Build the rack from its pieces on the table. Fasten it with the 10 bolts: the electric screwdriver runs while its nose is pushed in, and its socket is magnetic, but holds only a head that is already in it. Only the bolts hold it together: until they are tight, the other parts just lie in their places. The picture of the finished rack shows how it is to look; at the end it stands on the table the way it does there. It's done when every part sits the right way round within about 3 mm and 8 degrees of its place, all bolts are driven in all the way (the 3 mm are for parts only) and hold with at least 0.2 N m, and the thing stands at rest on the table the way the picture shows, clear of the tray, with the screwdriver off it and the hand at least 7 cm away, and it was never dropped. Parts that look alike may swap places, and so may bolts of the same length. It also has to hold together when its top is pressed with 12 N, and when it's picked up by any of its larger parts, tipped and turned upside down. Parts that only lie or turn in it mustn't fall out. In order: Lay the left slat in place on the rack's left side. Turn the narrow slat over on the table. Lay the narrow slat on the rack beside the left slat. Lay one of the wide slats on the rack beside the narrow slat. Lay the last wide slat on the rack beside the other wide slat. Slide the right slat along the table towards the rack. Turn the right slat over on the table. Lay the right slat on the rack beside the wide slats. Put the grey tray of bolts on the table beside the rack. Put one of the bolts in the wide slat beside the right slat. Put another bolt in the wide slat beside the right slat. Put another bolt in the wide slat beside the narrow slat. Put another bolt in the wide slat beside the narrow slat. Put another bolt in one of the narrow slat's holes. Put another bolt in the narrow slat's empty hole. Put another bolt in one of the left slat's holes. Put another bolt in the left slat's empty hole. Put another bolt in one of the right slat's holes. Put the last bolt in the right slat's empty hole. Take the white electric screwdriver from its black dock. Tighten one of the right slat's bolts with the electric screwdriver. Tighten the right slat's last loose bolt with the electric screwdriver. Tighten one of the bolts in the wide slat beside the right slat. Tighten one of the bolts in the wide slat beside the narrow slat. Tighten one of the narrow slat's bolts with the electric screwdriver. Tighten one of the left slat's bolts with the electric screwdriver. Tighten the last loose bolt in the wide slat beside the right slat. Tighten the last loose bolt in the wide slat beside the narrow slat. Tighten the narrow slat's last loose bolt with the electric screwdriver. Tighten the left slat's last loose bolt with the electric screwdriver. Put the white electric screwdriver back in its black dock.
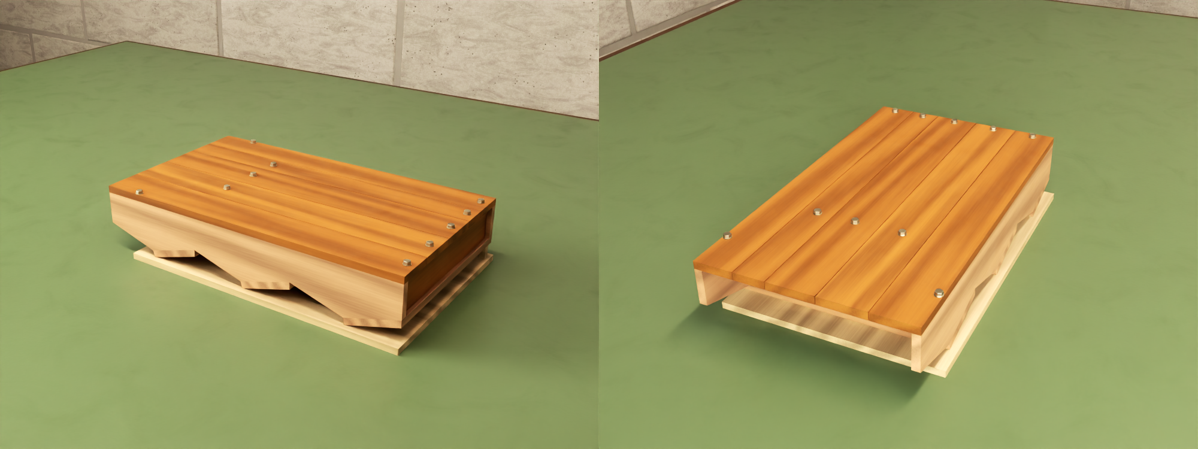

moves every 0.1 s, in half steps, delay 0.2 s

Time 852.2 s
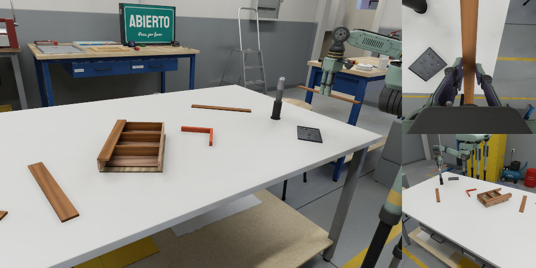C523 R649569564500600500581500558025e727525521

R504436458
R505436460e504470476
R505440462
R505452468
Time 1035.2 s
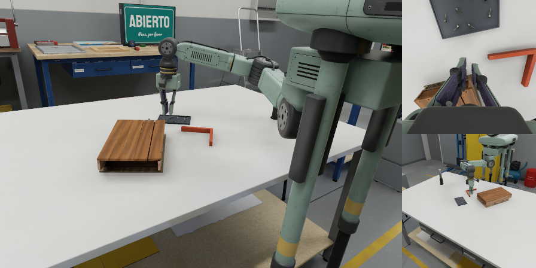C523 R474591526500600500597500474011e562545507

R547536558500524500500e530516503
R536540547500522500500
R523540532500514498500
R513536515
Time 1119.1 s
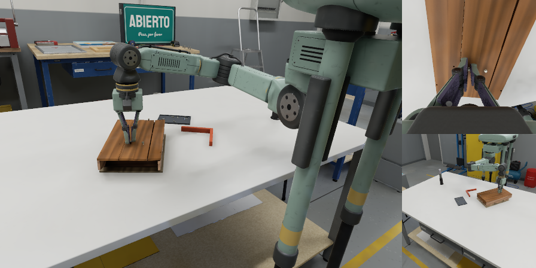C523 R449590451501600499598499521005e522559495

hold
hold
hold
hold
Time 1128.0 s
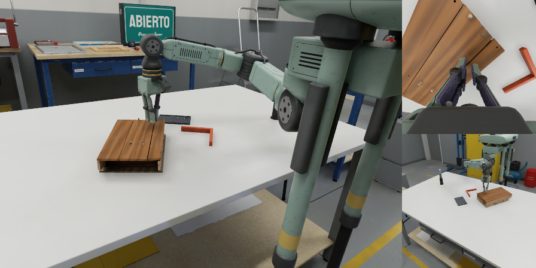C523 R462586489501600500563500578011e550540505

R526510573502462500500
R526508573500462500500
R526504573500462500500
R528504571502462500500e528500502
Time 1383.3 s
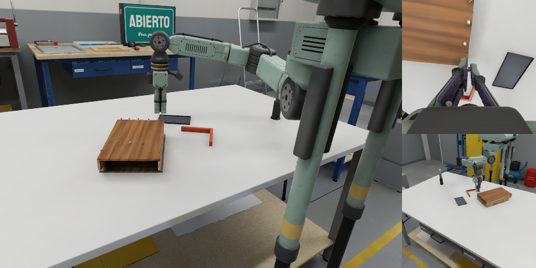C523 R465583505500600500474500597005e555534507

R508498483498462500500
R508500483498464500500
R508500483500464500500
R510500481500462500500e508498501
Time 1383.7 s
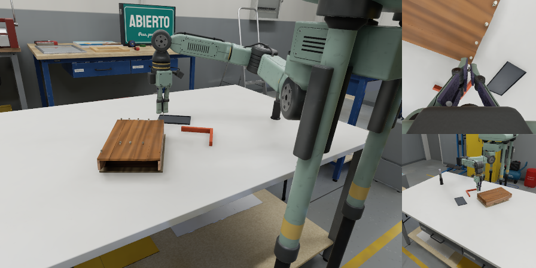C523 R467583502500600500449500586005e557535507

R510502479500462500500
R510504479500464500500
R510506479500464500500
R510506481498464498500
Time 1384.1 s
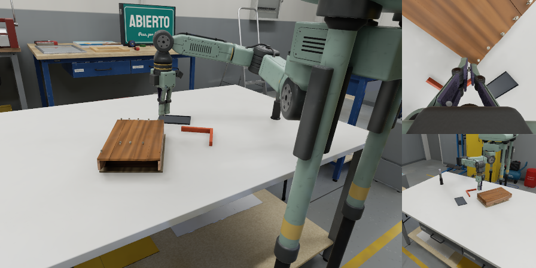C523 R469583498500600500427499569005e558535507

R510506481498464498500e506502501
R510506481500464500500
R510506481500462500500
R508506479500462500500
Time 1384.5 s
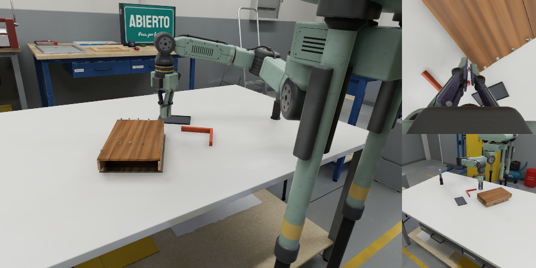C523 R471584494500600500412500548005e560536507

R508506477500462500500
R510508477500464500500
R512510479498464500500e508504501
R510512481498464500500
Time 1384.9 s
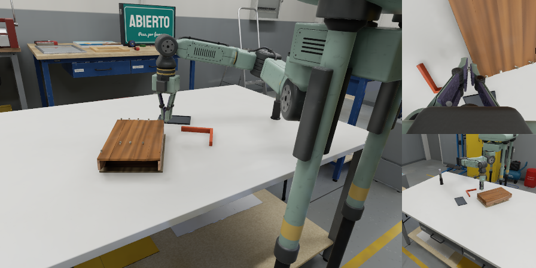C523 R473585489500600500402500522005e560538507

R507514485500466500500
R505518486500474500500
R505520490500484500500
R502522496500492500500
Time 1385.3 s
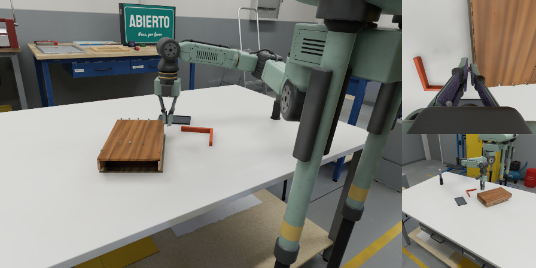C523 R475588486500600500400500497005e562540508

R498520500
R494512499
R494504497
R496502498
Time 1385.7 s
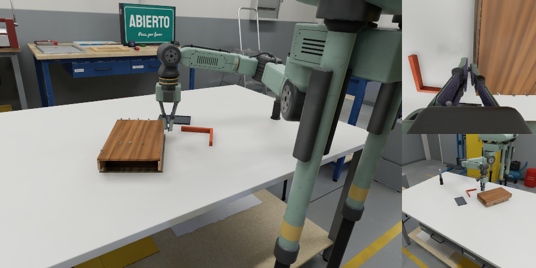C523 R475592485500600500400500491005e561542508

R496504498
R498502500
hold
hold
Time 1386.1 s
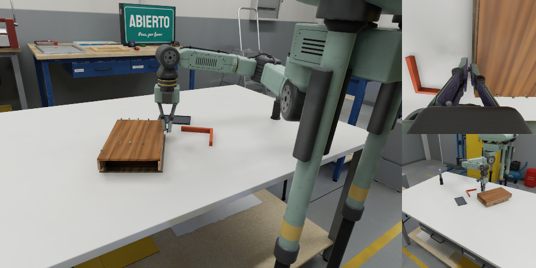C523 R474593484500600500400500492005e561543508

hold
R504500500
hold
hold
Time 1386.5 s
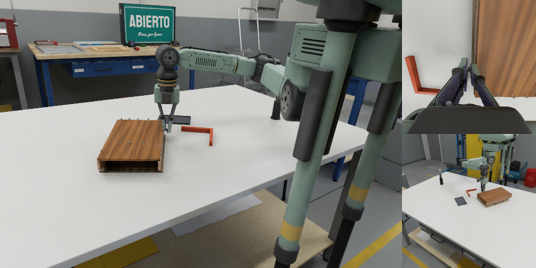C523 R474593484500600500400500492005e561543508

hold
hold
hold
hold
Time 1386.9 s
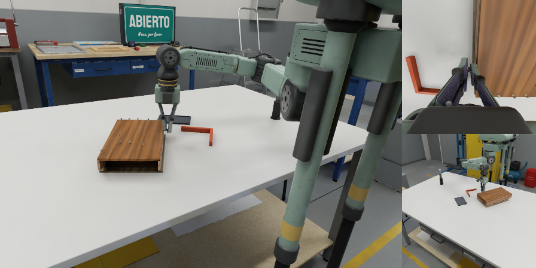C523 R474593484500600500400500492005e561543508

hold
hold
hold
hold
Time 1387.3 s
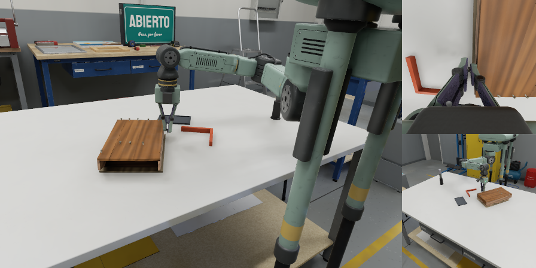C523 R474593484500600500400500492005e561543508

R500504500
hold
hold
hold
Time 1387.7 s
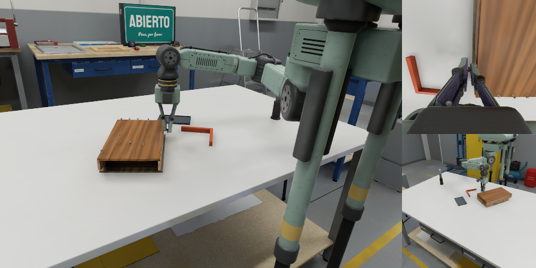C523 R474593484500600500400500492005e561543508

hold
hold
hold
hold
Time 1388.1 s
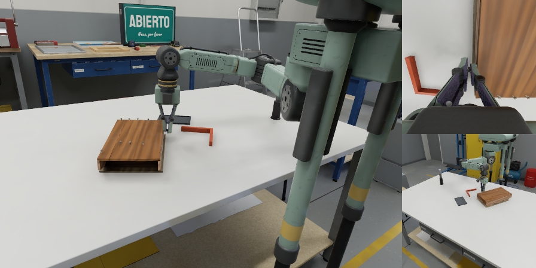C523 R474593484500600500400500492005e561543508

hold
hold
hold
hold
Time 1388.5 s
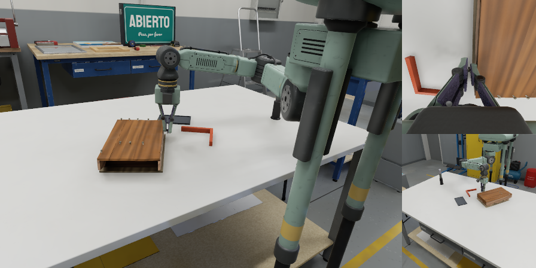C523 R474593484500600500400500492005e561543508

hold
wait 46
R498498500
R496498500
hold
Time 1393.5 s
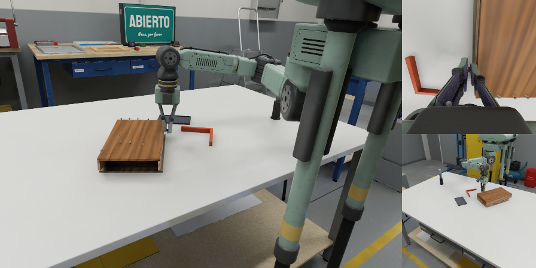C523 R474593484500600500400500492005e561543508

hold
hold
hold
R500498502
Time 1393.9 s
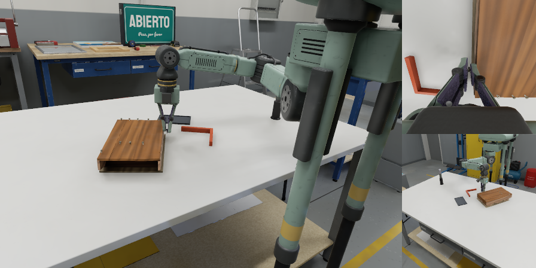C523 R474593484500600500400500492005e561543508

R502498500
hold
R502500500
hold
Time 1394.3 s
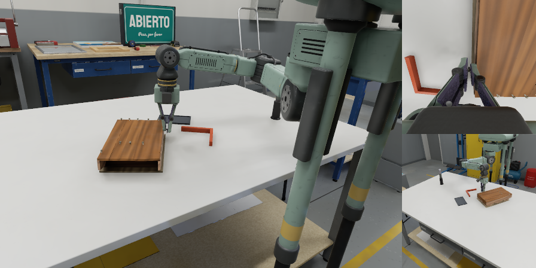C523 R474593484500600500400500492005e561543508

hold
hold
hold
hold
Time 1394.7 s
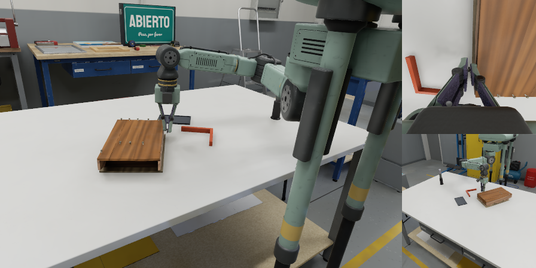C523 R474593485500600500400500492005e561543508

hold
hold
hold
hold
hold
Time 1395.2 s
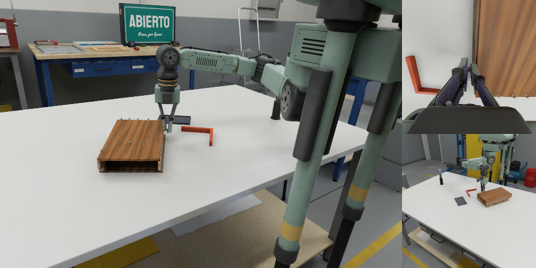C523 R474593484500600500400500492005e561543508

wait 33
R498498500
R498496500
hold
hold
hold
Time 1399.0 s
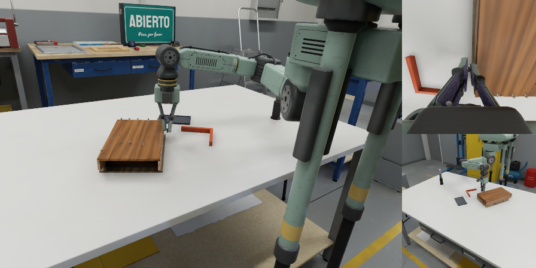C523 R474592484500600500400500492005e561542508

hold
R502500500
hold
R502500500
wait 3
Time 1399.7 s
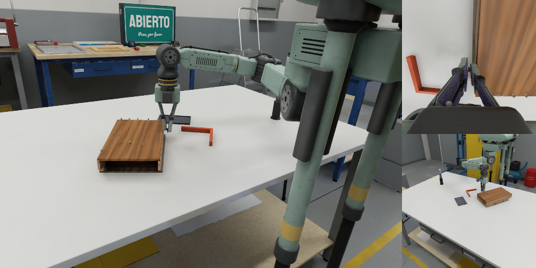C523 R474592485500600500400500492005e561543508

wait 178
R500498500
R500492498
R500484498
R500478500
R500474500
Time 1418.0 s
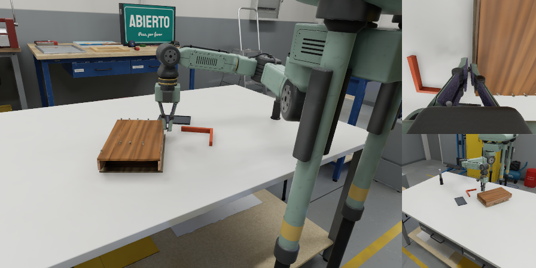C523 R474591484500600500400500492005e561542508

R500476500
R500478498
R499480488
R498484472
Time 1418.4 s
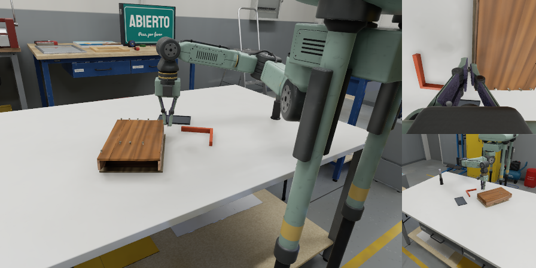C523 R475586484500600500400500492005e561540507

R499492448e484488499
R501498424
R500500408
R497502401e455494492
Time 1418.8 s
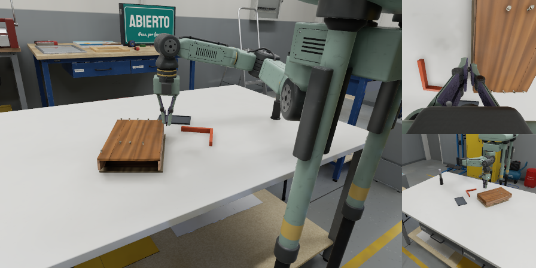C523 R474583474500600500400500492005e557537507

R497500399
R499498400
R501496402e443486485
R502500408
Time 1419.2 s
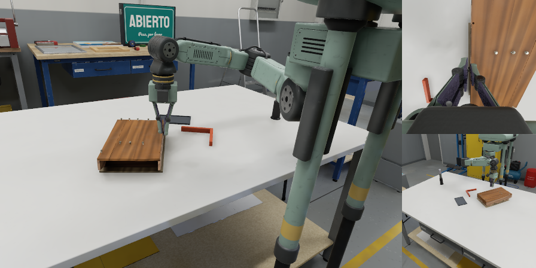C523 R474583453500600500400500492005e546536505

R501506422
R499510444
R499514468
R499518488
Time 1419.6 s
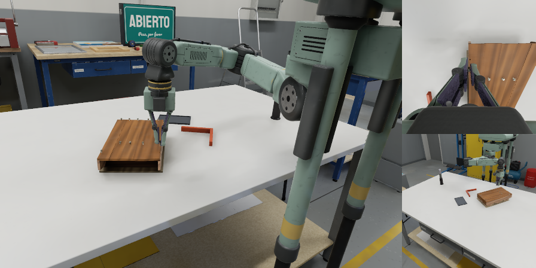C523 R474584436500600500400500492005e536534501

hold
hold
hold
R500500500
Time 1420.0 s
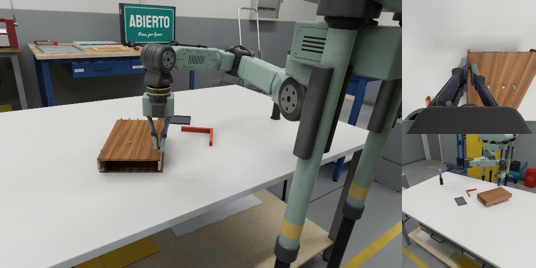C523 R474587435500600500400500492005e535536501

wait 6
R500494500
hold
R500498500
hold
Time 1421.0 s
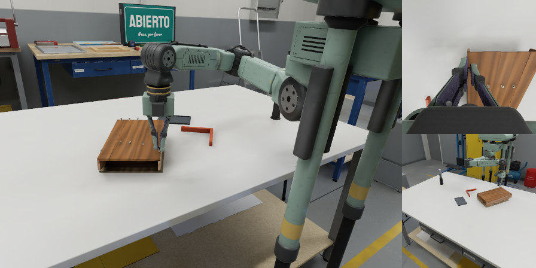C523 R474586435500600500400500492005e535536501

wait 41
R500502502
R500502504
R499502506
hold
R500502500
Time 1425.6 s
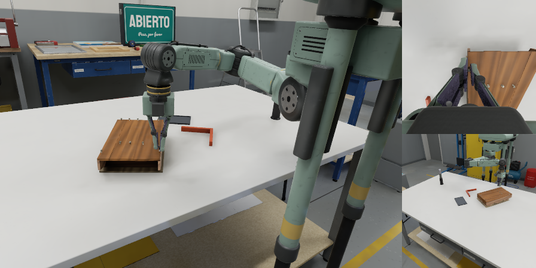C523 R474586435500600500400500492005e535536501

R500504500
R500504500
R500504500
hold
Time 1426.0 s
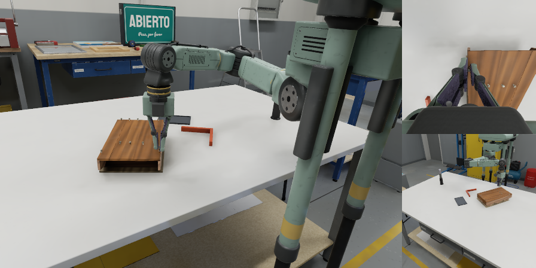C523 R474587436500600500400500492005e535536501

R500502500
R500502500
R500504500
R500504500
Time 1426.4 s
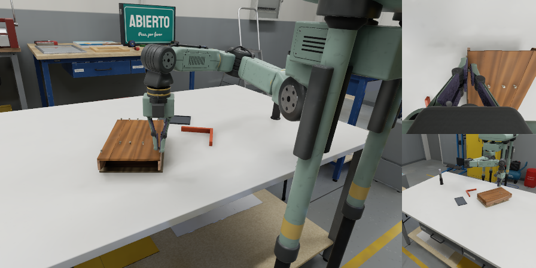C523 R474587436500600500400500492005e535537501

R500504500
R500504500
R502504498
R502502498
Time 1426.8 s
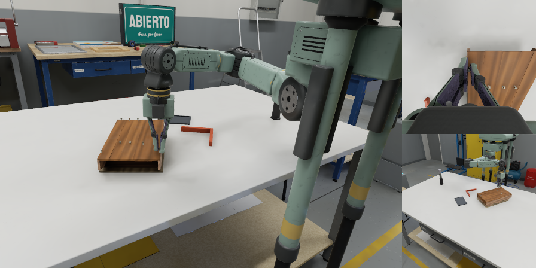C523 R474588436500600500400500492005e535537501

hold
R500504500
R500508500
R500508500
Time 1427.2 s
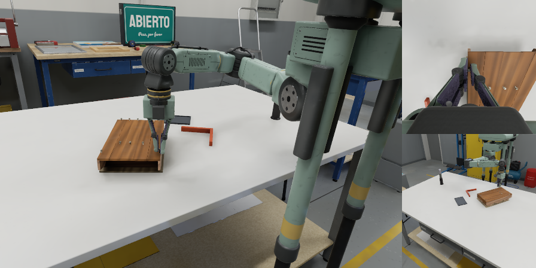C523 R474589435500600500400500492005e535537501

hold
hold
hold
hold
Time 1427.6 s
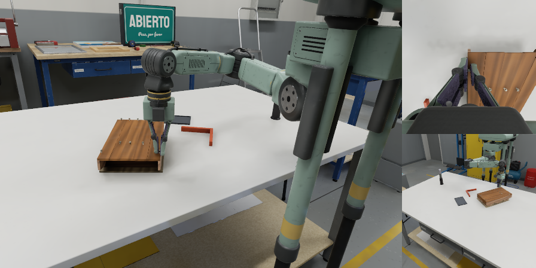C523 R474590435500600500400500492005e535538502

Re475644482
hold
hold
hold
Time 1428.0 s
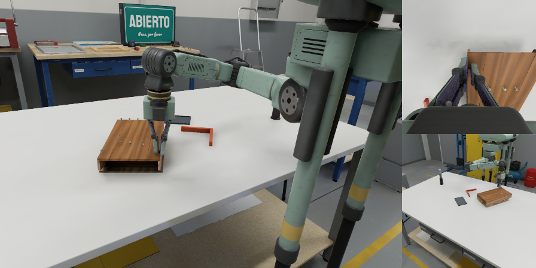C523 R474590435500600499400500491005e532556500

hold
hold
hold
hold
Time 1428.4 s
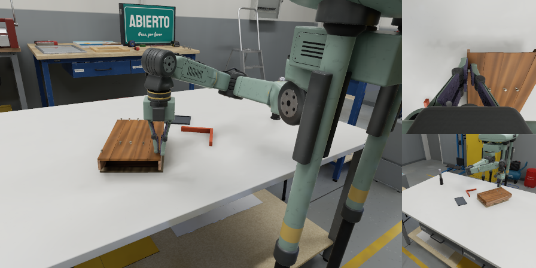C523 R474590435500600500400500492005e532556499

hold
hold
hold
hold
